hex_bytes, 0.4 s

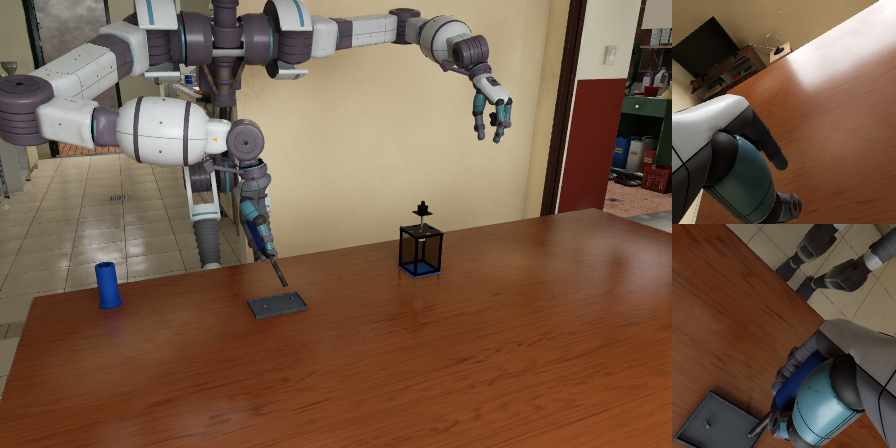R -155 428 1053, 41 76 -51, -26 63 73, 17, tips 22 38 153, 34 75 154, 10 74 155. L 435 228 1421, 0 100 0, -55 0 84, 19, tips 21 -31 153, 23 -85 155, 8 -54 93. Base. Camera 522, 0 33 94, 100 0 0

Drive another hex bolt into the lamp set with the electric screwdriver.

8DC91E842A536884E0FC2800800800800800800800800800800800800800800800D8D800800800800800800800800800800800800
